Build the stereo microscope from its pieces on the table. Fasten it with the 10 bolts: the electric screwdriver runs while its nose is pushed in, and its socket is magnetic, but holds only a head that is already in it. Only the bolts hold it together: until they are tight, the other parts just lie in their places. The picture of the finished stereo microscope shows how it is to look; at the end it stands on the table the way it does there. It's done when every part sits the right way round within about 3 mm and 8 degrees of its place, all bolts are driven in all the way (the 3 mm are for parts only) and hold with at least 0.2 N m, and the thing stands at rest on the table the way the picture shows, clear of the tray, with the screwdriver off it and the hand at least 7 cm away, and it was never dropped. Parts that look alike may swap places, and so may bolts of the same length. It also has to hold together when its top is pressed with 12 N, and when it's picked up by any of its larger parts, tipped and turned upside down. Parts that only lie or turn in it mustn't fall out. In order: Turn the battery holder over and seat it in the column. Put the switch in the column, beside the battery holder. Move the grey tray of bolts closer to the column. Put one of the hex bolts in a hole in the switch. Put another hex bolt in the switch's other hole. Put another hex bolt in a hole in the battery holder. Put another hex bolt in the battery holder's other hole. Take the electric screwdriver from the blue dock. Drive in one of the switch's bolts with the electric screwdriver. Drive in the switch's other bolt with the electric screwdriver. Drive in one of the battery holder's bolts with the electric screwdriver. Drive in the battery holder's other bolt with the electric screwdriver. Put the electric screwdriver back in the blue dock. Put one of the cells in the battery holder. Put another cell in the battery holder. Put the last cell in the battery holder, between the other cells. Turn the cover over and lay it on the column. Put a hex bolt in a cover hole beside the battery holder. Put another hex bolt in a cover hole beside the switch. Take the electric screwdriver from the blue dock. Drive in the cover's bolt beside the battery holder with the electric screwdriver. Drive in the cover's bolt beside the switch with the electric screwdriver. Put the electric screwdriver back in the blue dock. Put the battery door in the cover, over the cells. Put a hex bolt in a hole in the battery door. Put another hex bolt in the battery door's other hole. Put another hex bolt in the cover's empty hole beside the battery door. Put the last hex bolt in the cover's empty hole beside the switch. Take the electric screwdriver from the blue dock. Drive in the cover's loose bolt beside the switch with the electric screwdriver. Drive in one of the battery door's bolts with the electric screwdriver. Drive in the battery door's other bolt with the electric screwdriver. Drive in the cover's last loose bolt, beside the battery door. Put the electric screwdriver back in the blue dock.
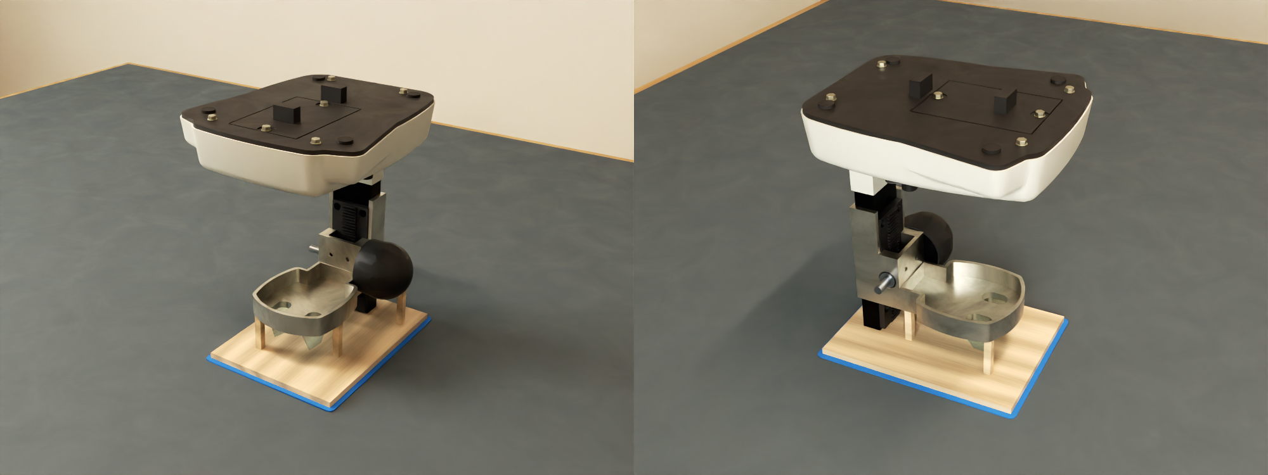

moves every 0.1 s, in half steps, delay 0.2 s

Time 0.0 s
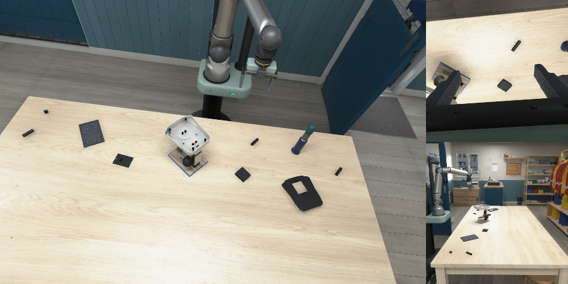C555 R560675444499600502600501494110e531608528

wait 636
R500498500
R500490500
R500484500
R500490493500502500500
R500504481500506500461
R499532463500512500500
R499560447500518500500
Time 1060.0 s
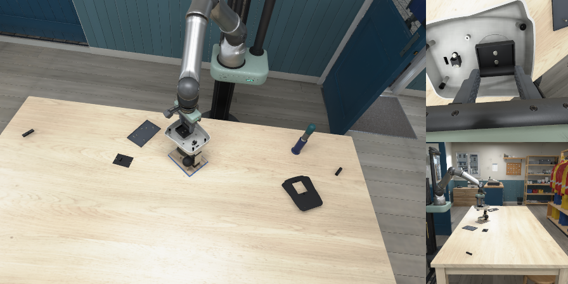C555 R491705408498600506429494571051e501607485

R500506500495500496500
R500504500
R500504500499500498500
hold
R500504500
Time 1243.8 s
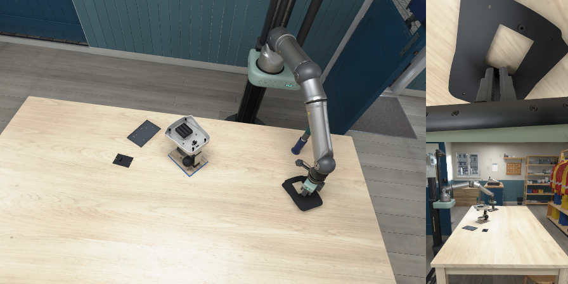C555 R629753360502600491564506577007e609652443

R501486502500494500500
R501486502500486500500
R501490502501468502500
R502496503501452502500
R502500503503442501500
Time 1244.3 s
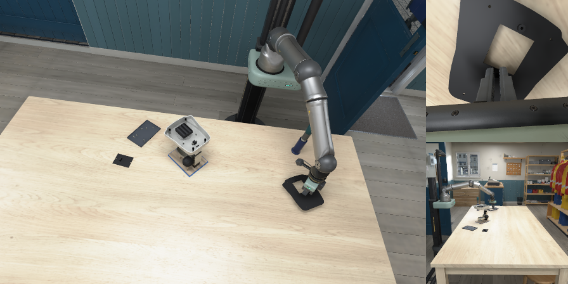C555 R629751360502600491560506580007e608650443

R502500503503436501500
R502502503500434500500
R502502503500432500500
R502502503500432500500
R505502504501434497500
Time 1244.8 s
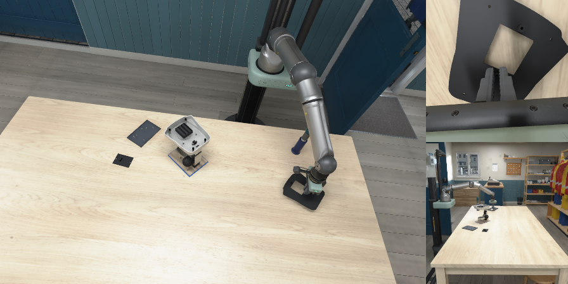C555 R629750360505600495509505600007e604653442

R505502504501440497500
R500504504499448498500
R501508502499462498500
R501510502499478498500
R501512502
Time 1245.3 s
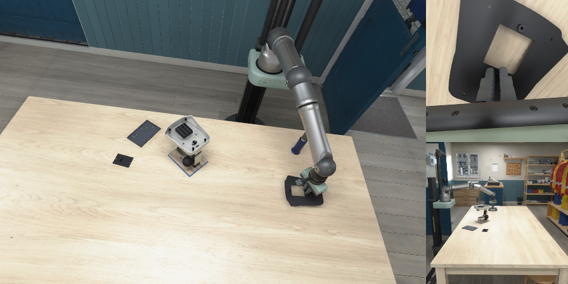C555 R630751361508600499451505587007e601658441

R500506500
R502504499500500500500
hold
R500500500
hold
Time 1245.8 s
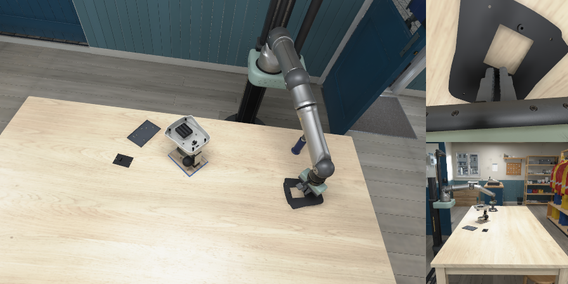C555 R631753361509600500443505582007e601660441

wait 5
R500500500500500500517
hold
hold
hold
hold
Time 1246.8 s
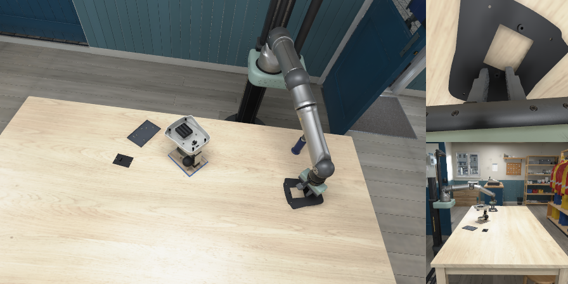C555 R631753361509600500443505582024e601660441

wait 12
R500498500
R500494500
R500488500
R500482500
R500476500
R501472502
R501470502
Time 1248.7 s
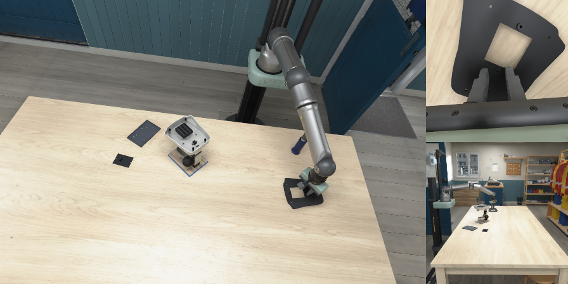C555 R631749361509600500443505582024e600657441

R500474500
R499482498
R499490498
hold
R500498500
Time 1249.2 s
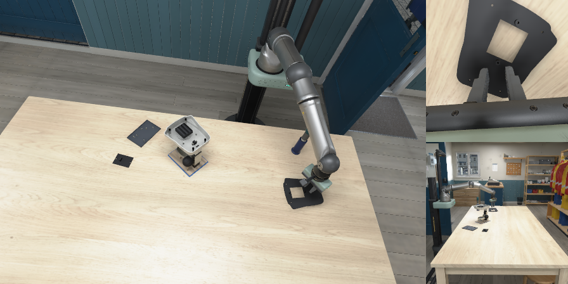C555 R631744361509600500443506582024e600654442

hold
hold
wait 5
B500502500
B500509500
B500519500
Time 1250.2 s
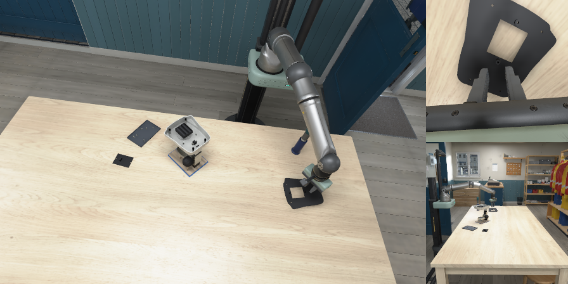C555 R631743361509600500443505582024e600653442

B500529500
B500539500
B501548500
B501555500
B501559500
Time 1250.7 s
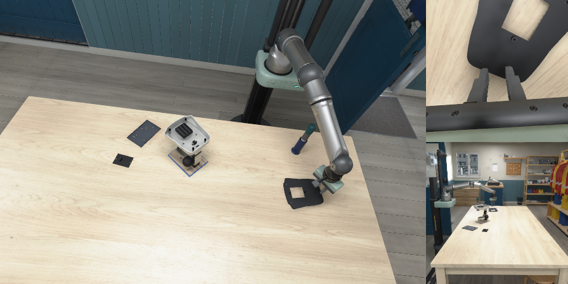C555 R645743360509600500443506582024e612653441

B501563501
B501566501
B501566500
B501565500
R498500501 B501562500
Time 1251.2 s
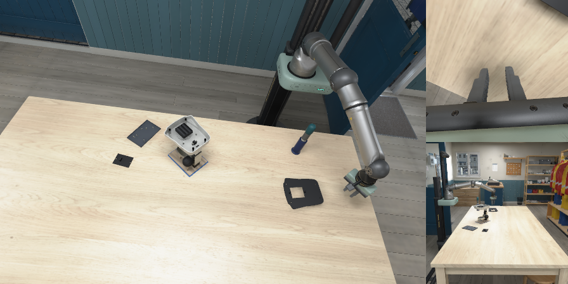C555 R684743357509600500443505582024e653653438

B501557500
B501551500
B501544500
B501535500
B500526500
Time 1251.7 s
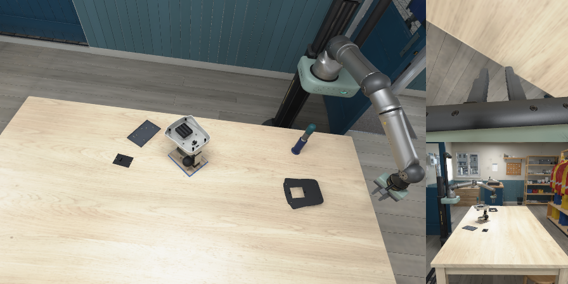C555 R714743355509600500443505582024e683654435

B500515500
B500506500
hold
hold
hold
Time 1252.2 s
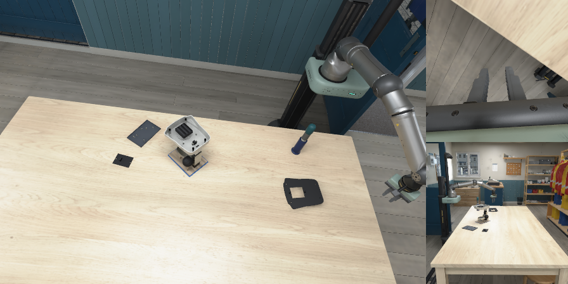C555 R722743354509600500443505582024e691654435

hold
hold
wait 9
R497498499499498503500
R489492502500494507500
R470484504499486517500
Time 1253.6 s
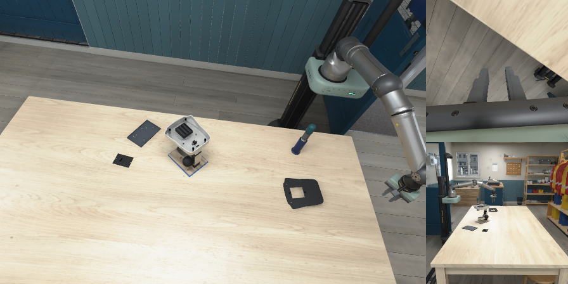C555 R722743354509600500443505582024e691653435

R446478507500476531540
R422476509500466542540
R405480512502460550540
R395484511507460554519
R395488511509460555500
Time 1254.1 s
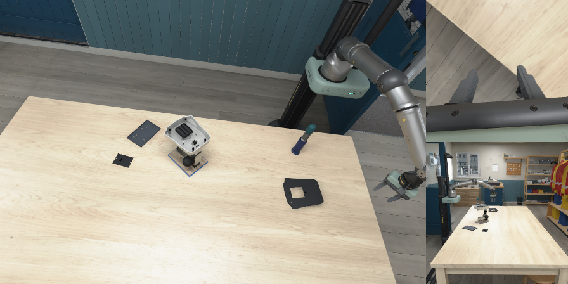C555 R710739355487599499429492570065e693648437

R396492513514462555500
R397494515518464554500
R399498514521468555500
R400498513524470556500
R402502512528472555500
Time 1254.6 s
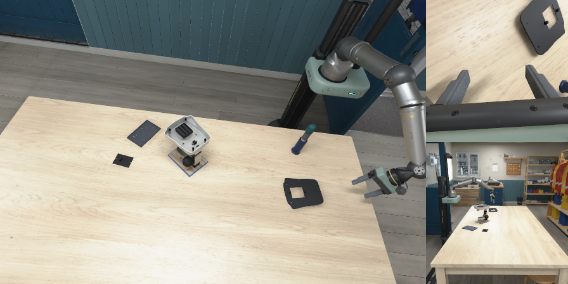C555 R679736359438578495426443535084e699645438

R407510511529476553500
R420516510526480547500
R442522509524484540500
R466526506515492526500
R482524501505496513500
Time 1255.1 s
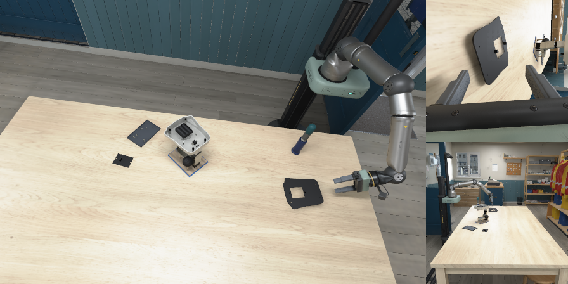C555 R655738362410543492457410502084e704657435

R494516501503498505500
R500508500
hold
hold
hold
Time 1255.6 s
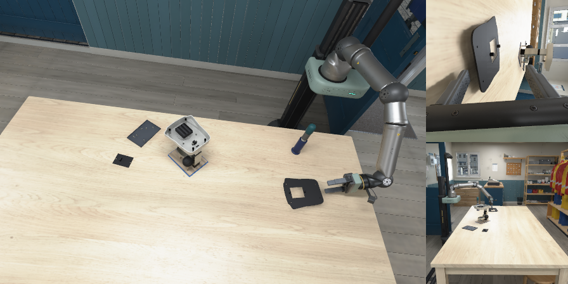C555 R652743363407534492466406495084e704663434

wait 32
R500502500
R497502499
R491504501
R483508499
R477510500
R474508499
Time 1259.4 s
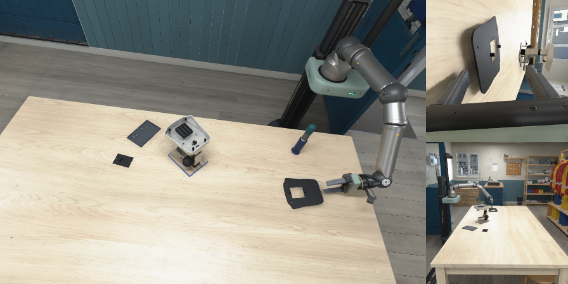C555 R651744363407535492466406495084e704663434

R476506498
R480504498
R485500498
R490500499
R493500500
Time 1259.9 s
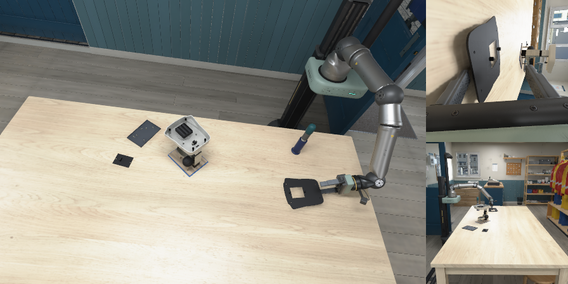C555 R645745362407535492466406495084e701665434

hold
hold
R500500500498500501484
hold
hold
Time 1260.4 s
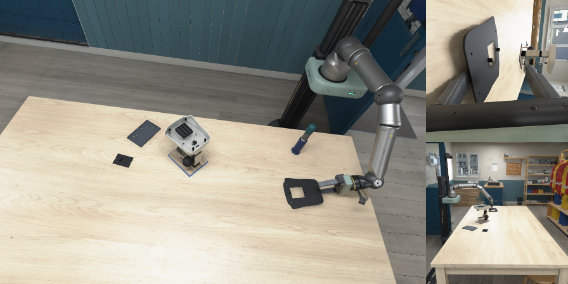C555 R643745362407534492466406495081e700665434

R500500500502500499484
hold
hold
R500500500498500501484
hold
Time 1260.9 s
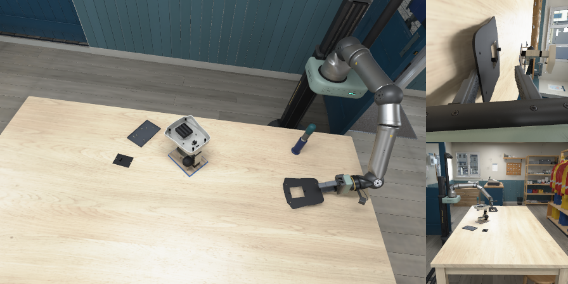C555 R643745362407535492466406495052e700665434

hold
R500500500500500500484
hold
R500500500500500500480
hold
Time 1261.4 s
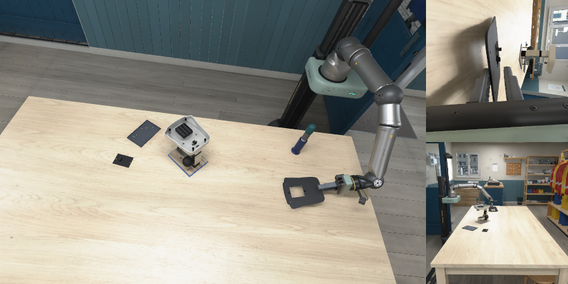C555 R643745362406534491466406496020e700665434

hold
hold
hold
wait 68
R500498500
R500494500
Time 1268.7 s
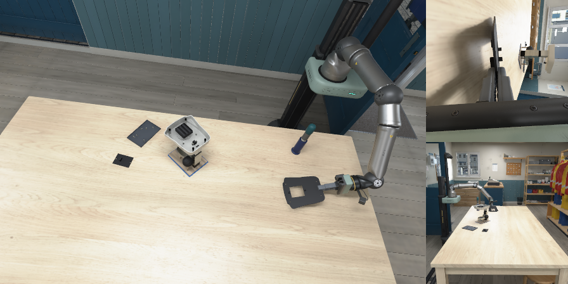C555 R643745362406534491467406496002e700665434

R502480499
R500464500
R500448500
R500434500
R500420500e493438511
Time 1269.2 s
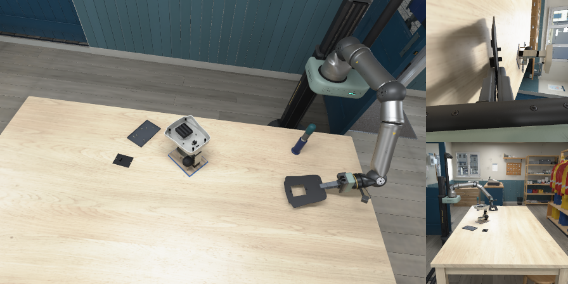C555 R643738362407534491466406496002e700658435

R500408500
R500400500
R500396500
R500394500
R498394501
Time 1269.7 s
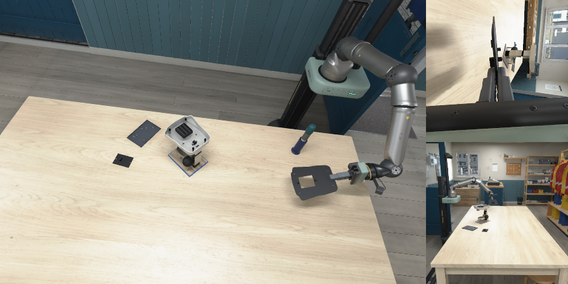C555 R643712362407534491466406496002e699639440

R500400500
R500410500
R500436500
R500462500
R499484498
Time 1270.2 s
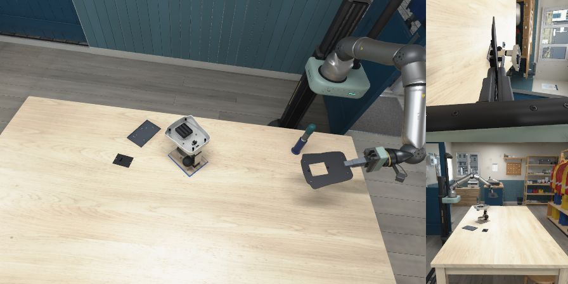C555 R643688362407534491466406496002e699626446

R500494500
hold
R500500500
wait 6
B500498500
B500494500
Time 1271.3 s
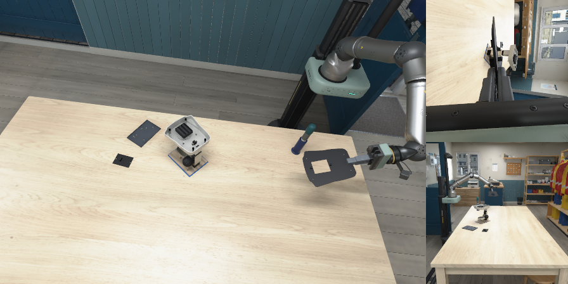C555 R643685362406534491466406496002e699624447

B500488500
B500483500
B500477500
B499472500
B499467500
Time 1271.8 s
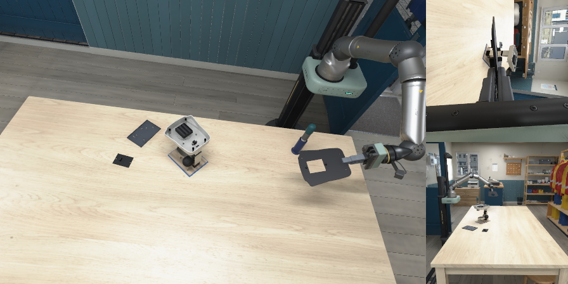C555 R636685363406534491466406496002e691624447

B500462500
B499457500
B499453500
B500449500
B499445500
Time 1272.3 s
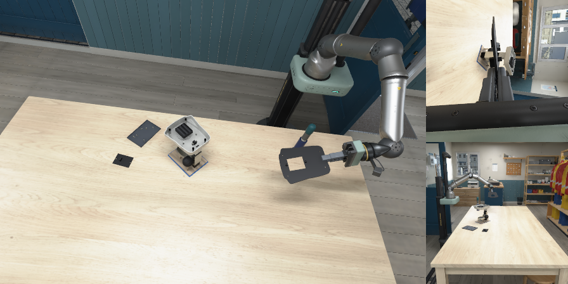C555 R617685364406534492466406496002e675624449

B498442500
B499439500
B500436500
B499433500
B498432500
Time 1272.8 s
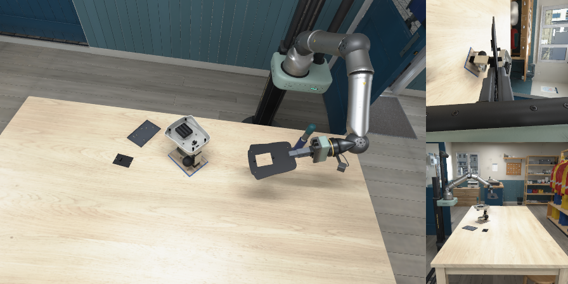C555 R585685367406534491466406496002e644624451

B499430500
B499428500
B498427500
B499427500
B499428500
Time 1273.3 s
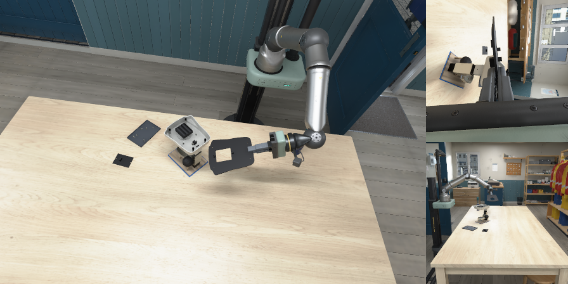C555 R546685370406534492466406496002e605624454

B499429501
B499429501
B498430500
B499432500
B499435500
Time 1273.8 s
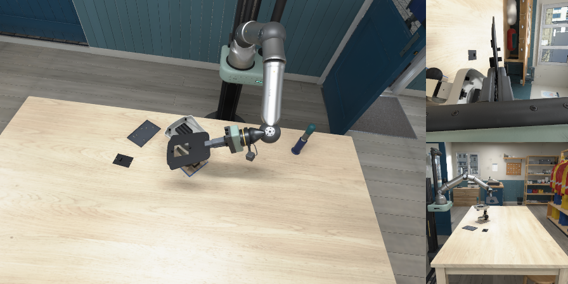C555 R506686373406534491466406496002e566624458

B499437500
B499440500
B499443500
B499447500
B499450500
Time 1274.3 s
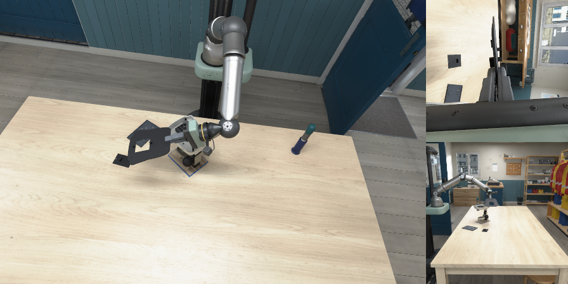C555 R468685376406534491466406496002e523624461

B499454500
B499459500
B500464500
B500469500
B499474500
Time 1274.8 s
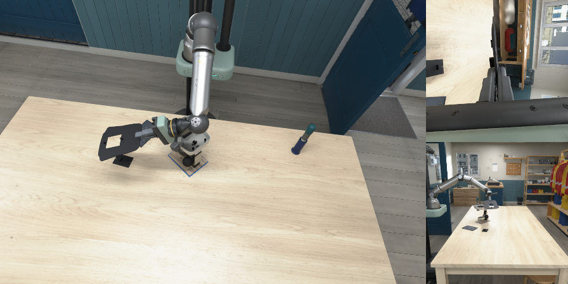C555 R446685378406534491466406496002e503624462

B499480500
B500485500
B500490500
hold
hold
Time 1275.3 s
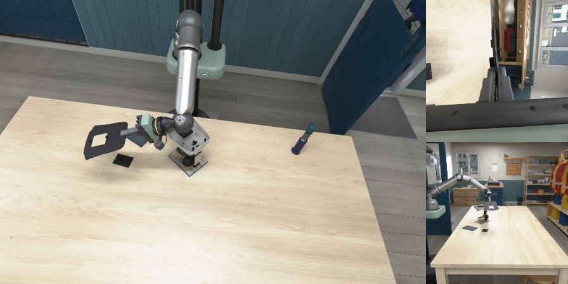C555 R434685379406534491466406496002e490624464

hold
hold
hold
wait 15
R500496500497500499500
R503492501493502500500
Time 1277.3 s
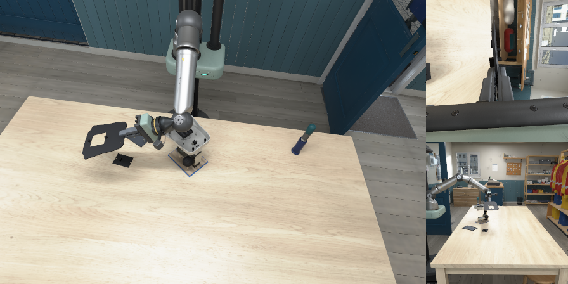C555 R433685379406534491466406496002e489624464

R512480505479504501500
R523468507463506501500
R536462514449510500500
R549466520439512499500
R561474524436510498500
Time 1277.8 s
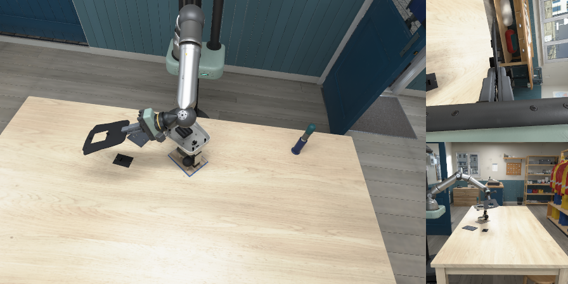C555 R437680380406532488466408517002e491620466

R566482526433510498500
R566492526432510496500
R567498527434510495500
R567500527435510492500
R569504526434508491500
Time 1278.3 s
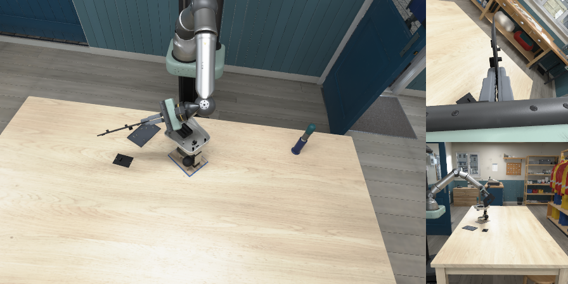C555 R454675387406525478467438571002e501612475

R567506527434506491500
R567508527433506489500
R569512526432506487500
R569516526432504487500
R567518527432504484500
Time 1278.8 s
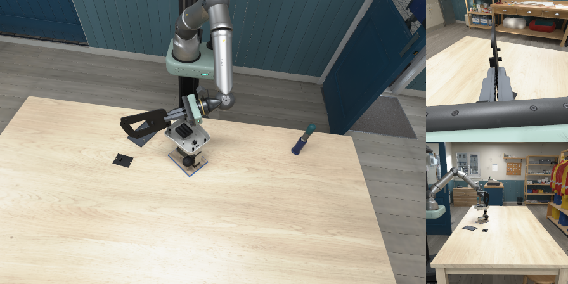C555 R473676394406518470469496595002e512609481

R566518526434502483500
R566520526433502482500
R566524526433500482500
R564528525435500481500
R562532526434498479500e538520510
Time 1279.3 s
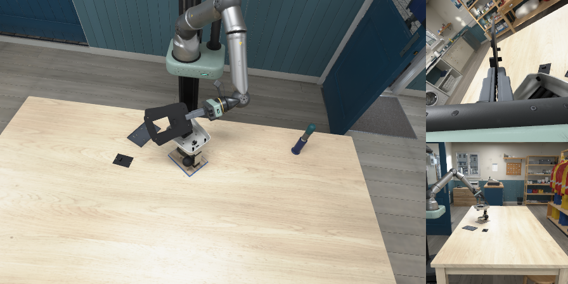C555 R494682403408510461476564573002e526612487

R558536524435498476500
R553544519436496475500
R544552516440496477500
R532556511448496480500
R517554506466496485500
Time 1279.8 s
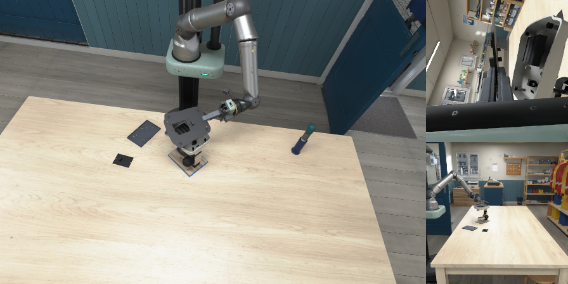C555 R508692409411505454492596527002e535618489

R507548503482498492500
R503534501491500496500
R502522499
R500510500
hold
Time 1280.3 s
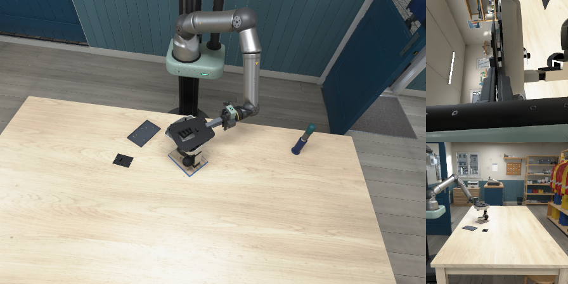C555 R511704410412503452501600503002e543628488

hold
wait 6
R500500500500500500515
R500500500500500500507
hold
hold
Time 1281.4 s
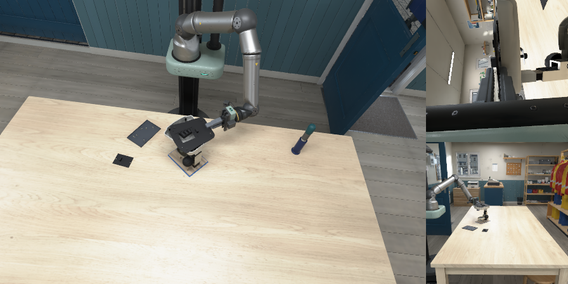C555 R511705410412503452501600504017e543629487

R500500500500500500507
hold
hold
hold
R500500500500500500507
hold
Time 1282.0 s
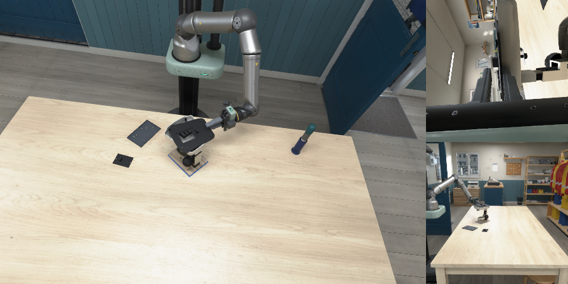C555 R511705410412503452501600504016e543629487

R500500500500500500507
hold
hold
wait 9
R504500502
R508500505
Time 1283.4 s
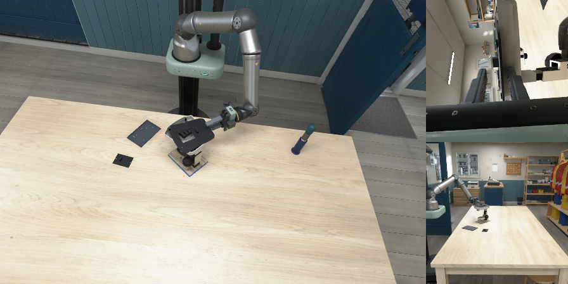C555 R511705410412503452501600504030e543629487

R521500511
R531498517
R531498517
R521498511
R508498505502500499500
